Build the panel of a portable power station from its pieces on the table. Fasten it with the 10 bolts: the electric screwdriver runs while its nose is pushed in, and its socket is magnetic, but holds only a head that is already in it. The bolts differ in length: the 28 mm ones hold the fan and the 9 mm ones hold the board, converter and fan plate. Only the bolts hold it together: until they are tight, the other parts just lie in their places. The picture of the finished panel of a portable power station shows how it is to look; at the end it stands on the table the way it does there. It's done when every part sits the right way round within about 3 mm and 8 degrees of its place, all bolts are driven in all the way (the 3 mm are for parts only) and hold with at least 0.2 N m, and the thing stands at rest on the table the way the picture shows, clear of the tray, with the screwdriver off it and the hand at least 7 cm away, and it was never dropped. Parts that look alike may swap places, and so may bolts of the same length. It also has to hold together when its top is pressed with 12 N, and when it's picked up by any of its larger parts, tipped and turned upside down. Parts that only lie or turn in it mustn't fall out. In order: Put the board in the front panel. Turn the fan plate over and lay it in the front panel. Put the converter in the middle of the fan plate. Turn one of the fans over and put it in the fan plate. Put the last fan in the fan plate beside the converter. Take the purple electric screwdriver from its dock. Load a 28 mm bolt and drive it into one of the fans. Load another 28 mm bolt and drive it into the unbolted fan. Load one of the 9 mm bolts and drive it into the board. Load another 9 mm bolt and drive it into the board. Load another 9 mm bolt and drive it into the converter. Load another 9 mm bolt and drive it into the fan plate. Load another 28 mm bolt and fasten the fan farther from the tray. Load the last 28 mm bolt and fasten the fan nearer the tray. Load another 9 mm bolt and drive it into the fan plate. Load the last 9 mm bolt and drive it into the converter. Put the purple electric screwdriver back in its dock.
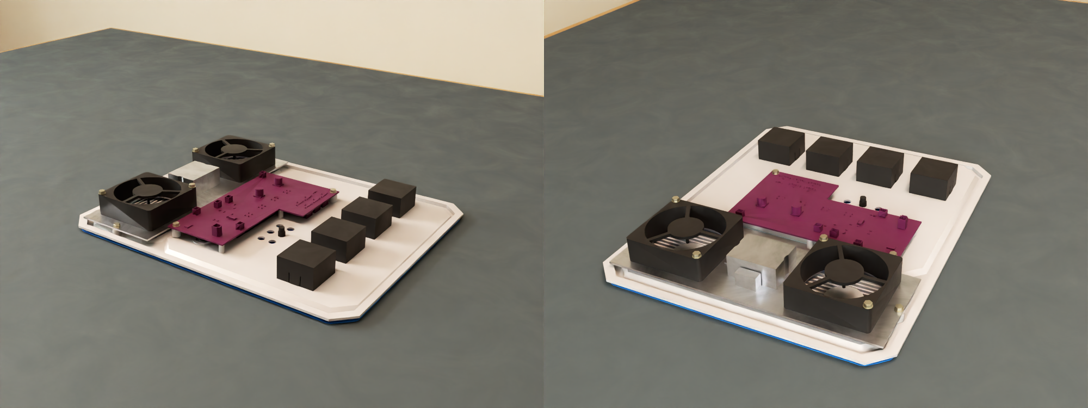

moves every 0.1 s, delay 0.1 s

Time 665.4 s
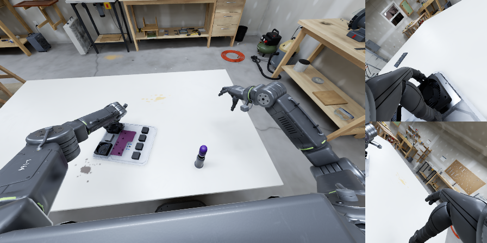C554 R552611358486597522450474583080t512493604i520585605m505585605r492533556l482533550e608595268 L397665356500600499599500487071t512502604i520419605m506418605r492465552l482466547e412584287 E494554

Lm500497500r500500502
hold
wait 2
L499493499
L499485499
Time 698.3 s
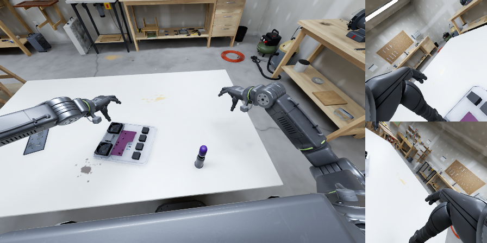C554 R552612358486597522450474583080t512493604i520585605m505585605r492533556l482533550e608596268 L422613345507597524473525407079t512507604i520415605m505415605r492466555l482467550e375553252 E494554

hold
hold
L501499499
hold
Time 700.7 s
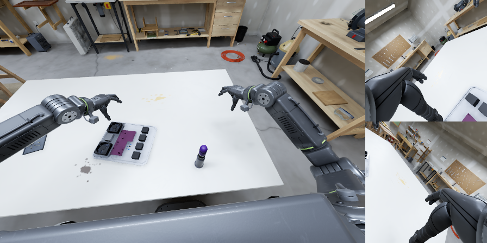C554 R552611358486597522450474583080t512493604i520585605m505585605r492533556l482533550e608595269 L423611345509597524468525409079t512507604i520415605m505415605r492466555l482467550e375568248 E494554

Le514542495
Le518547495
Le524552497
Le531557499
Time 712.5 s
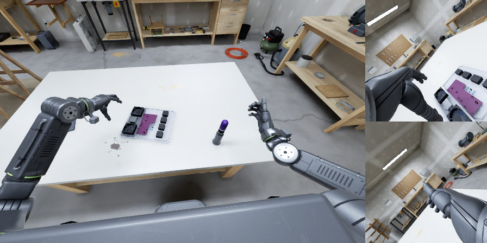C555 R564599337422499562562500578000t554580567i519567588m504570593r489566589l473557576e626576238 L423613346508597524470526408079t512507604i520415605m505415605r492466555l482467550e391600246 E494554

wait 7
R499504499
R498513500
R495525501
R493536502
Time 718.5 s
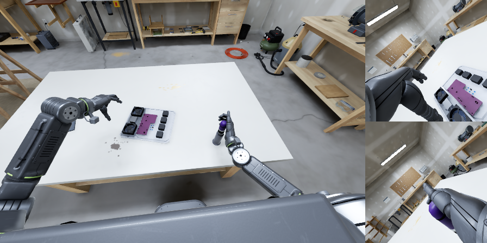C555 R540627344422500562562500578000t554580567i519567588m504570593r489566589l473557576e602611241 L423613346508597524470526408079t512507604i520415605m505415605r492466555l482467550e391600246 E494554

hold
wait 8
Rt500499501i500496499m500499500
Rt497495507i499484495m500488496r500494498l500499500
Rt492485514i499472480m500472484r501479490l501491497
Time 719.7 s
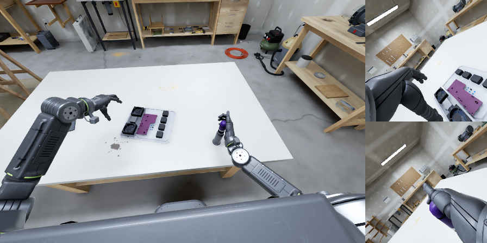C555 R540627344422501562562500578000t554580567i519567588m504570593r489566589l473557576e602612241 L423613346508597524470526408079t512507604i520415605m505415605r492466555l482467550e391600246 E494554

Rt482478518i498473471m500466471r502469475l505479487
Rt480482512i499483473m500476468r502472466l507476476
Rt484488507r502485471l507482475
Rt489493501m500497488r501495481l507492478
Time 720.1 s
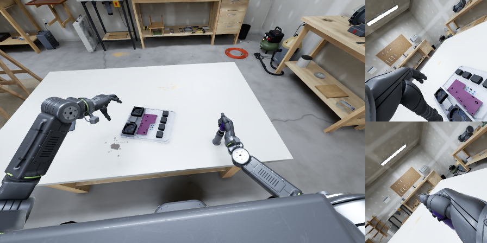C555 R540627344422501562562500578000t538561584i518537566m504537568r491536568l476540568e602611241 L423613346508597524470526408079t512507604i520415605m505415605r492466555l482467550e391600246 E494554

Rt493497500i500500490m500499490r501499483l504495479
Rt493497500i499501489m501501486r501500482l504497478
Rt495497500i499501488m501502485l503498477
Rt495496500i500502487m501503484r501501482l503499476
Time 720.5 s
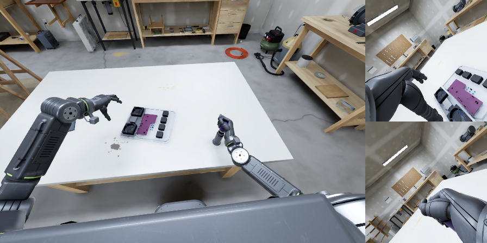C555 R539626344421500562562498579000t532556584i517534564m504532565r491531564l478533564e602612241 L423613345508597524470526408079t512507604i520415605m505415605r492466555l482467550e392600245 E494554

Rt495496501i500502486m501503483r501502481l502501474
Rt495496503i500503485m501504483r501503480l503502473
Rt495497502i501503485m501505482r501504479
Rt495497503i501504484m501507483r501504478l503502473
Rm501507481
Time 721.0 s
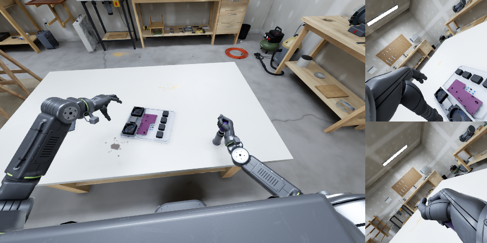C555 R539626345421500562562499579000t536555581i517533563m504532564r491531563l478533563e602612241 L423613345508597524470526408079t512507604i520415605m505415605r492466555l482467550e392600246 E494554

R502501499501501500500m501507483r501504477l503502473
R502499501503501499500t494498504i500504484m501506481r501504477
R502492503506501498500m501506482r501504476l504503473
R503484504508501497500t495498504i500503484m501506481l503503474
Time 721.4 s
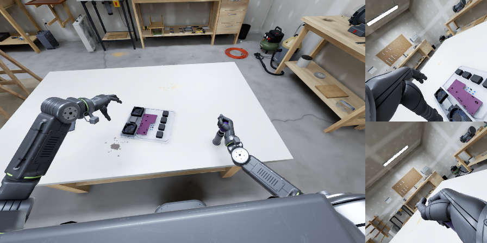C555 R540626345422500562562497578000t536554582i517534561m504532563r492530562l479532563e602612241 L423613345508597524470526408079t512507604i520415605m505415605r492466555l482467550e392600246 E494554

R503468504i500503484r501505478
R502452503506501498500t495499504r501505478e512490507
R501440503i500504484l502505475
R500436503t495500503m501507481
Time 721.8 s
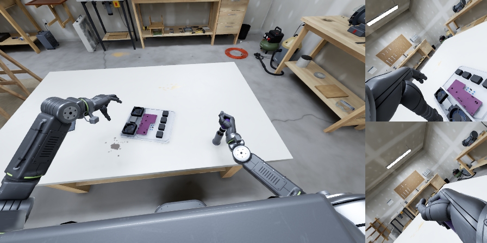C555 R540619346422498563563492578000t536553584i517533560m505531561r492528561l480529561e603611242 L423612345508597524470526408079t512507604i520415605m505415605r492466555l482467550e391600246 E494554

R500440502t495501502i500504484
R500448501t495502501r501506478
R499458501i500504483m501507481
R499467501t494503499
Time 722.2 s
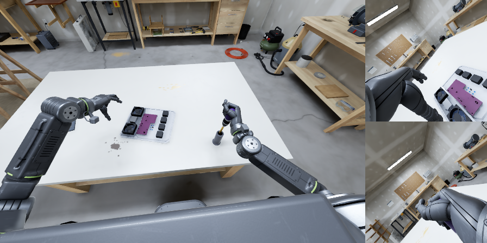C555 R541602347423499563563492577000t536552587i517532559m505531561r492528560l480529561e610603248 L423613346508597524470526408079t512507604i520415605m505415605r492466555l482467550e391600246 E494554

R499479499t494504499m501507480
Rt494504498
R500494498t494504498l502506475
Rt494504498i499505484m501507480
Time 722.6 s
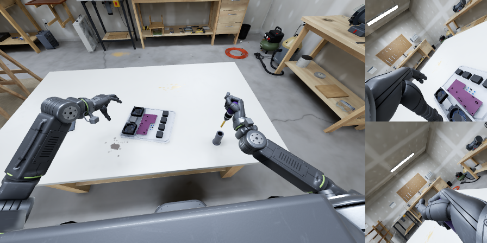C555 R540594347422497563563490577000t536553586i517532559m505530561r492528560l480529561e613600250 L423613345508597524470526408079t512507604i520415605m505415605r492466555l482467550e391600246 E494554

Rt494504498
Rt494504498
hold
Rt494504499
Rm500507480
hold
Rt494504499
Ri499505483
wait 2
R500499499499500499500
Rl501506476
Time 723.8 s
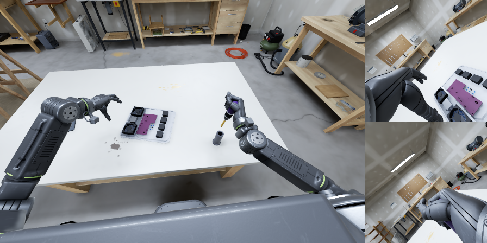C555 R540594347422497563563489577000t535555584i517532559m504530561r492528560l480529561e613600250 L423613345508597524470526408079t512507604i520415605m505415605r492466555l482467550e391600246 E494554

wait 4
Rt494505499
hold
hold
hold
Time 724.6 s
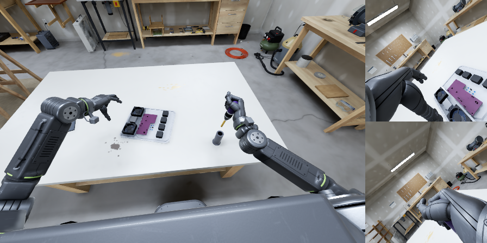C555 R540594347422497563563489577000t534555585i517531559m504530561r492528560l480528561e613600251 L423613345508597524470526408079t512507604i520415605m505415605r492466555l482467550e391600246 E494554

hold
Rr500506478
Rt494505497
hold
Rm501507480l501506476
hold
hold
hold
hold
hold
hold
Rr501506478
hold
hold
hold
hold
Ri498505484
Rt494504499
hold
hold
Ri499505483
hold
hold
hold
Ri500505483
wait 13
Rt495504498
Ri500505484
hold
hold
hold
Rt495504499
hold
hold
hold
Rt494504499
hold
hold
hold
hold
Rm500507480
Rt494505498
hold
hold
hold
hold
hold
hold
Rt494505497
Rm501507480
hold
hold
hold
R500499498499500500500
R498498497496500500500t495504499
R496498495493500499500i501505484
R495498495491500498500
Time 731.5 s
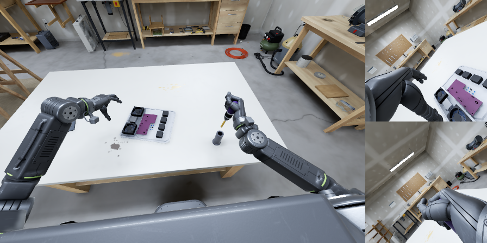C555 R540593346422498563563491577000t534555584i517531559m505530561r492528560l480528561e613599251 L423613345508597524470526408079t512507604i520415605m505415605r492466555l482467550e391600246 E494554

R495499495492500498500
R496499496494500498500i500505484
R497499497495500499500
R498498497
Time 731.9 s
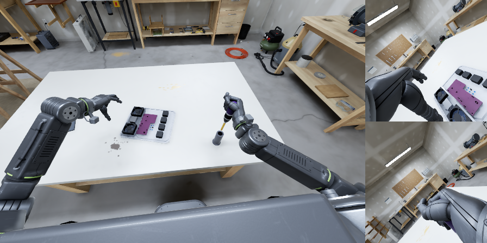C555 R538594345422504563563496578000t534555584i517531559m505530560r492528560l480528561e615596253 L423613345508597524470526408079t512507604i520415605m505415605r492466555l482467550e391600246 E494554

R498498498497499499500l502506476
R499499498i499505484
hold
Rl501506476
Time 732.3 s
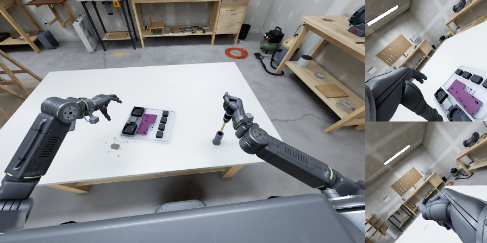C555 R538594345422507562562498578000t534555584i517531559m505530560r492528560l480528561e616595255 L423613345508597524470526408079t512507604i520415605m505415605r492466555l482467550e391600246 E494554

hold
hold
hold
Rt494504499
Rr500506478
hold
hold
Ri499505485
hold
hold
hold
hold
Rt495505498
hold
hold
hold
Rr501506478
hold
hold
Rt494505498
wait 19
Rm500507480
hold
hold
hold
hold
hold
hold
Rt495506498
hold
Ri499506486
R500500499
R500502499
R500505499
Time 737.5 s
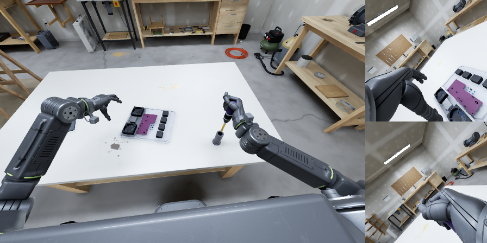C555 R538594345422507562562498578000t535555585i516532559m504530560r492528560l480528561e616594255 L423613345508597524470526408079t512507604i520415605m505415605r492466555l482467550e391600246 E494554

R501506499m501507480
R501507499t494506497i500505485
R500507499
R500507499
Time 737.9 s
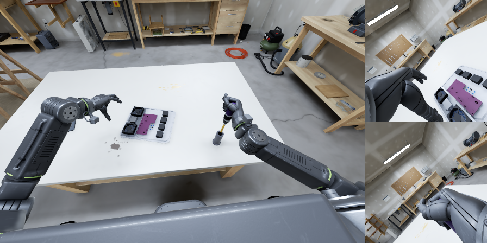C555 R538596345422507562562498578000t535555585i517532559m505530560r492528560l480528561e616595254 L423613345508597524470526408079t512507604i520415605m505415605r492466555l482467550e391600246 E494554

R500507499
R500507499
R500507499
R500508499r500506478
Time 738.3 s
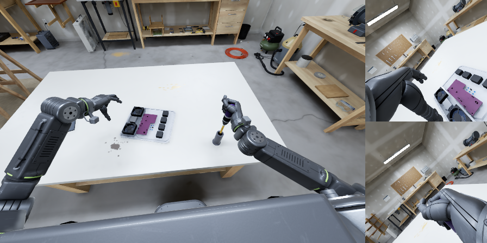C555 R538598345422507562562498579000t534555585i517532559m505530560r492528560l480528561e615597253 L423613345508597524470526408079t512507604i520415605m505415605r492466555l482467550e391600246 E494554

R500508499
R500507498
R500507498
R500507498
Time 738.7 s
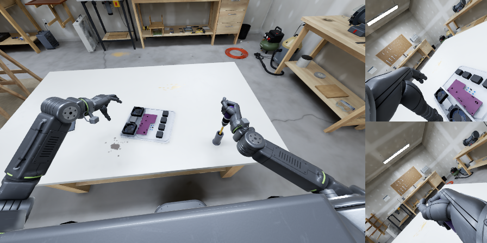C555 R538601345422507562562498578000t534555585i517532559m505530560r492528560l480528561e614598252 L423613345508597524470526408079t512507604i520415605m505415605r492466555l482467550e391600246 E494554

R500507499
hold
hold
Rt494505497
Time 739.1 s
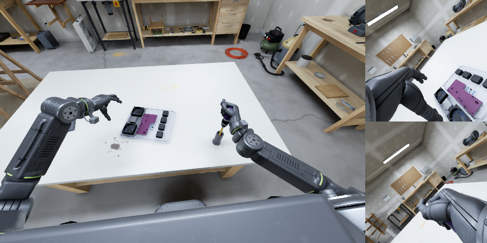C555 R538603345422507562562498578000t534555585i517532559m505530560r492528560l480528561e613599251 L423613345508597524470526408079t512507604i520415605m505415605r492466555l482467550e391600246 E494554

hold
hold
hold
hold
Ri500505485
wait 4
Rt494504499r501506478
R501504499
R501511499
R501520499l500506476
R500528498
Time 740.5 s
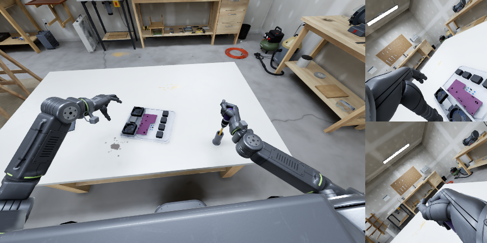C555 R538604345422507562562498578000t534555585i517531559m505530560r492528560l480528561e613600251 L423613345508597524470526408079t512507604i520415605m505415605r492466555l482467550e391600246 E494554

R500535498
R501544500l501506476
R503501504500500501500t494505498
R504501505l502506477
